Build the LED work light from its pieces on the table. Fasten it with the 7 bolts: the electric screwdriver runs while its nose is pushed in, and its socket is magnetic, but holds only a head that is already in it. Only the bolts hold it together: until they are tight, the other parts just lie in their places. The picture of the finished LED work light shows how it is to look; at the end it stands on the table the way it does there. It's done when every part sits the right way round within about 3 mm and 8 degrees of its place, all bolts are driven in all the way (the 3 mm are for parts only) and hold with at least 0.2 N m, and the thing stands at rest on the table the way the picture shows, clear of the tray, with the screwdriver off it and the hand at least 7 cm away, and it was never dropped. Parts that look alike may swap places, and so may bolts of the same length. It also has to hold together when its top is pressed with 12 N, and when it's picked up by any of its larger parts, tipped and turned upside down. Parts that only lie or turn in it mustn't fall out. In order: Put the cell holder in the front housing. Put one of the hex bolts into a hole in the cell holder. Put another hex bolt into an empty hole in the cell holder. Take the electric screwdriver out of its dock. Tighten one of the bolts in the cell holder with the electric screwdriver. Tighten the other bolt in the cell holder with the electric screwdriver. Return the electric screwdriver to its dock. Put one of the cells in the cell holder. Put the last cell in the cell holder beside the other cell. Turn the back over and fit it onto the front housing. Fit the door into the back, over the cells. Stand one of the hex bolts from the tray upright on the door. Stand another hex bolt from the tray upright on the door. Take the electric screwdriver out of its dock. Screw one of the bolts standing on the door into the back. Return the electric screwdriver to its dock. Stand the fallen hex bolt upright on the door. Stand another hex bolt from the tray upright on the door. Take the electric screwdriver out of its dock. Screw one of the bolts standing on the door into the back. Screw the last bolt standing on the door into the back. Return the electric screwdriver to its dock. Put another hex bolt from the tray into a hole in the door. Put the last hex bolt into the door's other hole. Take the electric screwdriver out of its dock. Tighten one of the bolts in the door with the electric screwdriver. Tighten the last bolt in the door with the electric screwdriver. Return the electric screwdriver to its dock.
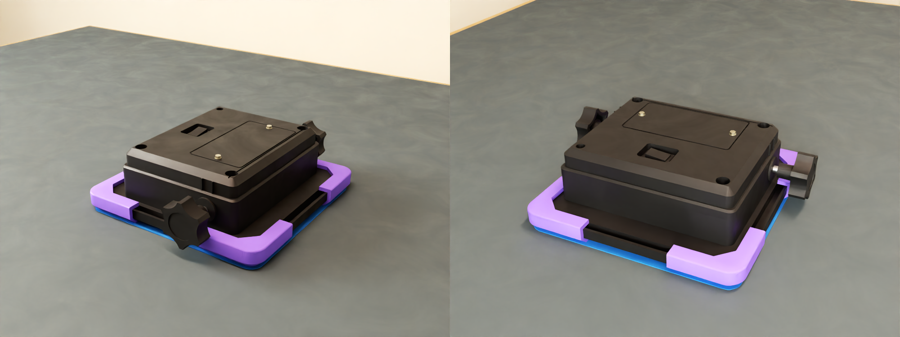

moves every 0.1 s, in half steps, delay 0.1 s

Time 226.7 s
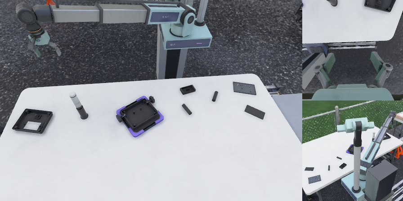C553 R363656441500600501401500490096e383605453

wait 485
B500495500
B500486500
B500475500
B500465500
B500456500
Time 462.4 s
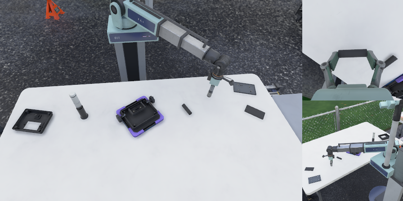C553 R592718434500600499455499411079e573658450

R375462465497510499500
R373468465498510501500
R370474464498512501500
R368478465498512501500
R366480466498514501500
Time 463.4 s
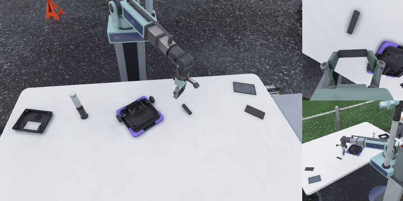C553 R538709420500600497440498420079e524649442

R368494465499516503500
R368498465500518504500
R368500465502518504500
R366504466502518504500
R368506465502518504500
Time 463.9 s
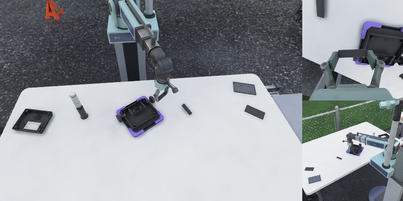C553 R508708412498600499430498429079e501649437

R369510467504520503500
R374514467504518503500
R381522468505518502500
R393526471506514504500
R421532478506512504500
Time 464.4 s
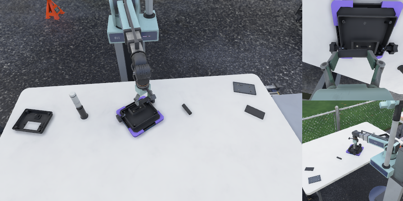C553 R483712406497600502421499438079e480651430

R447532487506508504500
R473522495
hold
hold
hold
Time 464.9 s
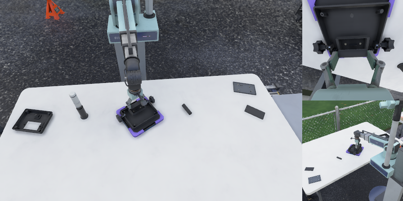C553 R478716405496600505420500440079e475655427

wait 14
R500502500
R499508498
R499512498
R499512498
hold
hold
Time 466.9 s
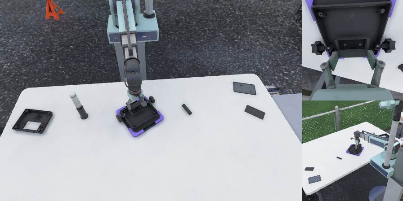C553 R478718405496600505420500440079e475656426

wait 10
R500502500
R500508500
R501522502
R501530502
R501526502
hold
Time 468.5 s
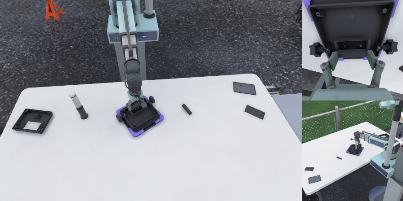C553 R478721405496600505420499440079e476660426

hold
hold
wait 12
R503502501500500500514
R503502501500500500509
hold
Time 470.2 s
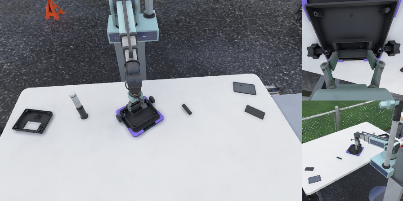C553 R478722405496600505420499440089e476660427

hold
hold
hold
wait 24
R500484500
R500460500
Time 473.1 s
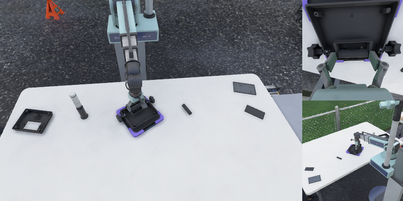C553 R478721405496600504420499440088e476660427

R525444501496514500500
R563442506490536498504
R604452508488558497500
R629468510489574496500
R639482509491580495500
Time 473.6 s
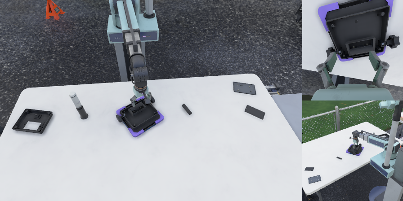C553 R491711406497600499407497464092e486651430

R642494510495584494500
R642504510497584493500
R640510511497584493500
R640518511498584492500
R643522512498586492503
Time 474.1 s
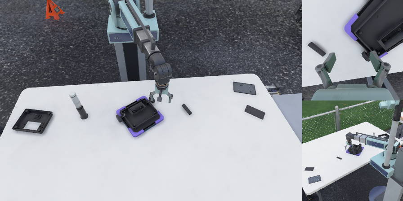C553 R521712407499600497403500523092e510652432

R643528512501586493500
R643534512503586492500
R636544511504582494500
R624552510505578496496
R602560509506564499500
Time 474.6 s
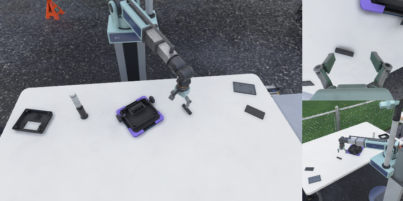C553 R549719409501600497433503574095e534658432

R572564508507546501500
R542552504505528502500
R519532502
hold
hold
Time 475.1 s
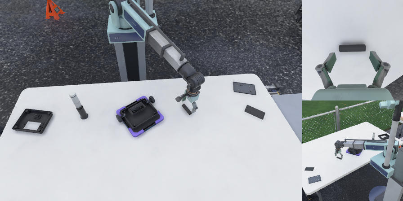C553 R559729410500600500450500587091e544667430

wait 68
R500502500500500500469
hold
R502504499
R502504499
R502504499
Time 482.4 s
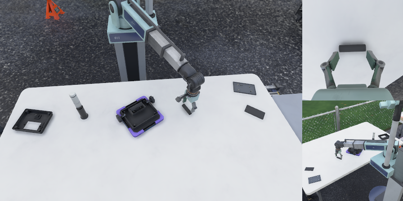C553 R559729410500600500450500587058e544667430

hold
hold
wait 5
R500504500
R500508500
R501510502
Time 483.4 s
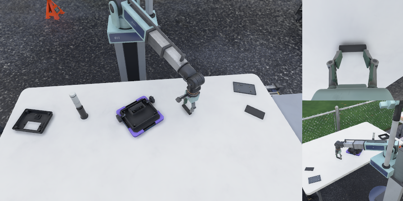C553 R559730410500600500450500587060e544668430

R501508502
hold
hold
hold
hold
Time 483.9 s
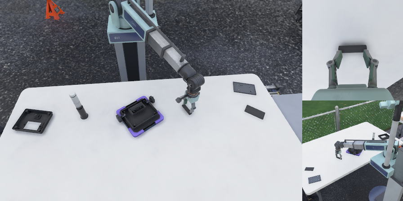C553 R559731410500600500450500587060e545668430

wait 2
R499502498
R488502493
R471502481
R459502475
R464504480
hold
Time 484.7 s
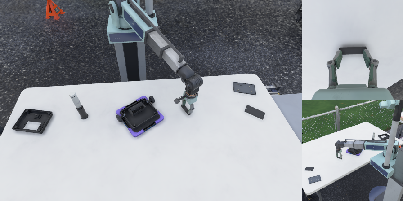C553 R555731408500600500450500587060e540668427

hold
hold
hold
hold
R500502500
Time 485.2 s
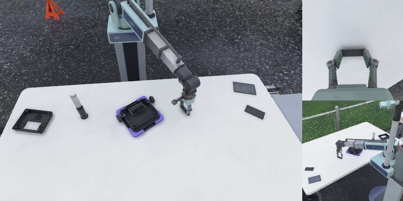C553 R553731407500600500450500587060e539668427

R500502500500500500506
R500500500
R500498500500500500520
R500494500
R500490500500500500509
R500490500
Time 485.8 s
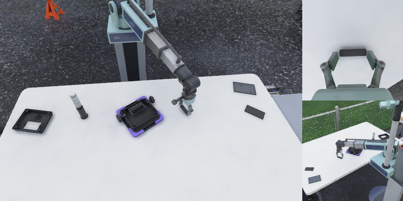C553 R553730407500600501450500587093e539668427

R500492500
R500494500
hold
hold
hold
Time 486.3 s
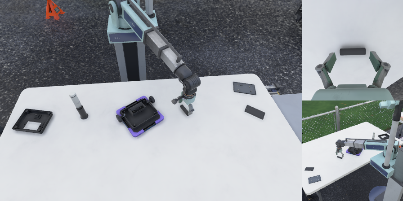C553 R553729407500600501450500587091e539667427

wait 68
R503504501499500503500
R507510506496500506500
R508512507496500506500
R507508506
hold
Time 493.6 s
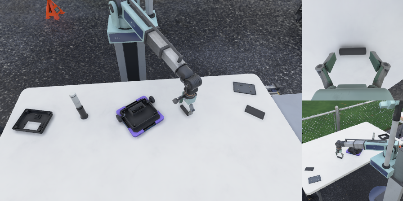C553 R554730408497600499450500587091e541668428

hold
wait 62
R500502500
R500510500
R500520500
R500522500
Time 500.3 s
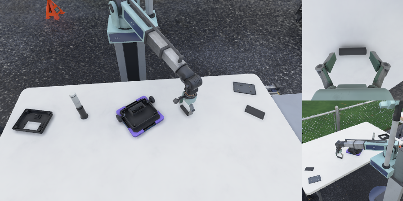C553 R554732408497600499450500587091e542669428

hold
hold
hold
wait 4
R500500500500500500479
hold
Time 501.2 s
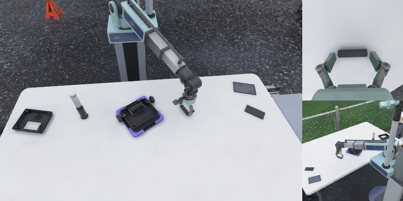C553 R554733408497600499450500587085e542671428

hold
hold
hold
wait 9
R500492500
R498470501498498501500
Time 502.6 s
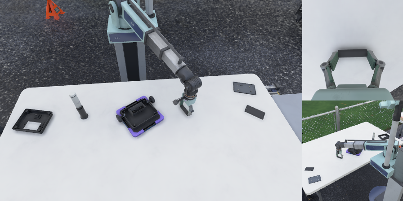C553 R554733408497600499450499587079e542671428

R487446500497490499500
R461426497494474496500
R431422491494454496500
R403428487494434496500
R385442486495422498500
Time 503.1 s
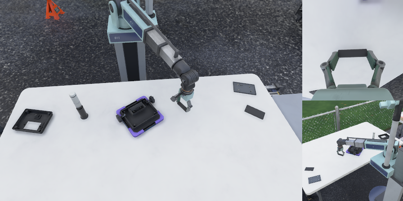C553 R545720406500600495433503574079e532659430

R375456484496416500500
R371466486495416503500
R371472484495414504500
R369478485496414506500
R367484486496414506500
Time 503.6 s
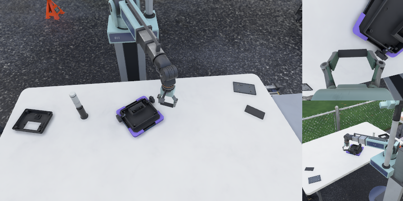C553 R519712404503600493403504522079e507652431

R367490486496414506500
R367496486496414506500
R371504484497416508500
R379512487499420507500
R396518487501430506500
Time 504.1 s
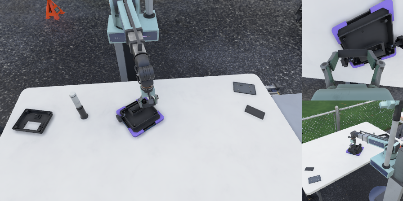C553 R492712401503600493407501462079e484652429

R422524490503448505500
R450524493502466504500
R474518497
hold
hold
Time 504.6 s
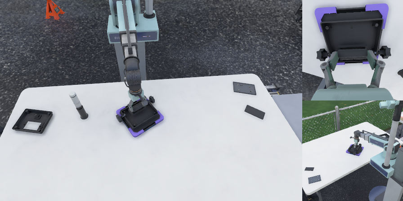C553 R481716400503600495420499441079e475655427

hold
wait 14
R500504500
R501508502
R499512503501498502500
hold
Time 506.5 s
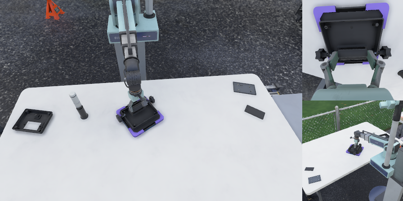C553 R481717400502600495420499440079e475656427

R500506500
R500502500
hold
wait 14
R500508500
R499522498
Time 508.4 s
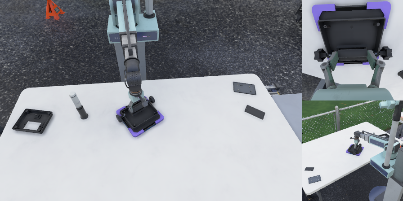C553 R481718400502600496420499440079e475657427

R499530498
R497526499
hold
hold
hold
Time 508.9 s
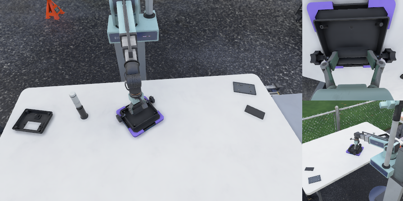C553 R481722400502600496420499440079e475660427

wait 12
R499502498500500500514
R499502498500500500509
hold
hold
hold
hold
hold
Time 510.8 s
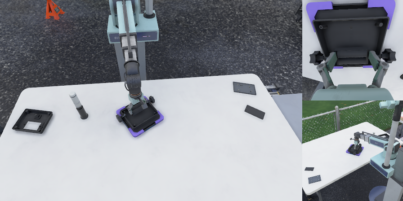C553 R481722400502600496420499440088e475660426

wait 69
R500496500
R501476502
R495454498
R474436482500488496500
R447432463501476488503
R419442446505462482503
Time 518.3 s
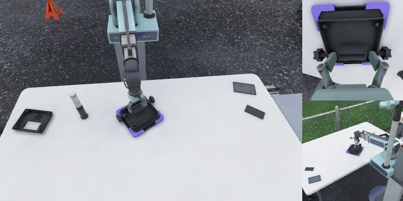C553 R479715398504600496422500438088e471653424

R399458442507454477490
R386472441508448474500
R378478445504446471482
R374482449501444469500
R372486455497444466493
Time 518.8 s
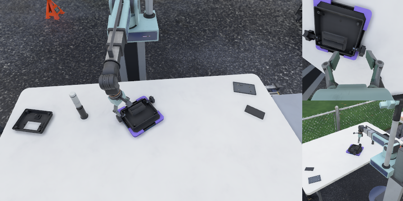C553 R454706386524597505452516414071e443649408

R370490460494444463500
R368492465488444461494
R366494471483444459500
R365496473478444459494
R365496478473446457500
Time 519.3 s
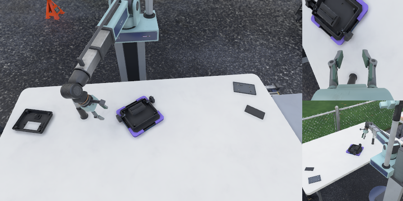C553 R427704379547588511495515401047e408652396

R364498480470448456493
R364498485470458461500
R364502489475472470493
R364504494484492481500
R362504499492506493495
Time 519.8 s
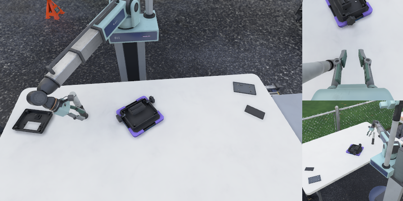C553 R402704376564576511523495403032e374658392

R362506504498514496500
R362508508500518500500
R364512512500520500500
R366514515501520502500
R365516520502518499500
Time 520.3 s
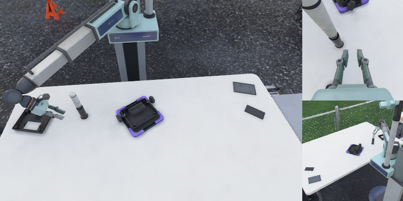C553 R373706377567575502512492401025e347660397

R365520524502518499500
R365524529502518499500
R368530534502518499500
R373536541504518498500
R379544544505518497500
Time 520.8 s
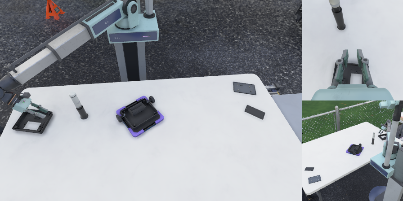C553 R346710383567574494499493400025e321666406

R394556546506516495500
R409566546506514495500
R434572538506510495500
R459568526506506495500
R480548514
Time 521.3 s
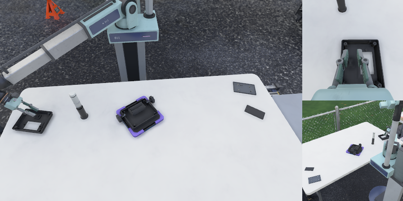C553 R326723392569571490488498401025e304679414

hold
hold
hold
hold
hold
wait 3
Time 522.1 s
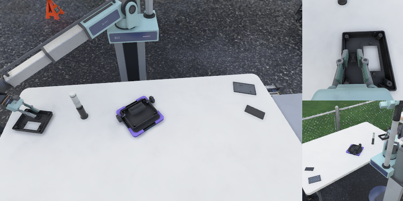C553 R324727393570571491488500401025e303681414

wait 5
R500502500
R500512500
R500524500
R500532500
R500524500
R500512500500502500500
hold
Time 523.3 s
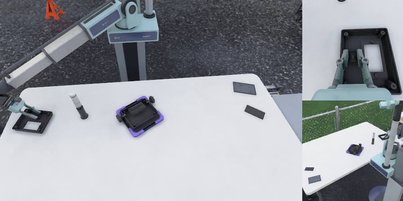C553 R324732393570571491488500401025e303686414

hold
hold
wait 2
R500500500500500500475
hold
hold
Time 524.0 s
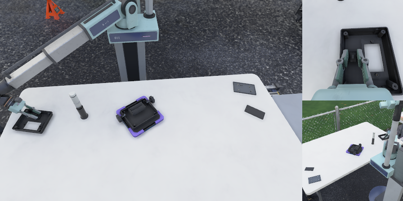C553 R324732393570571490487500401015e303686415

hold
hold
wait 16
R500490500
R502468499498500501500
R503436496495498504500
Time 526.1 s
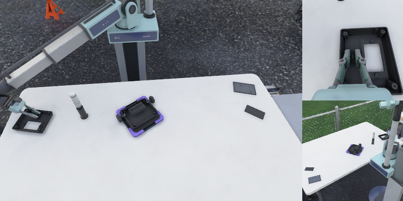C553 R324730393570571490487500401015e303684415

R509402496490498507500
R517380494484496508500
R531368490478494506500
R545368487477492502500
R562372486473490499500
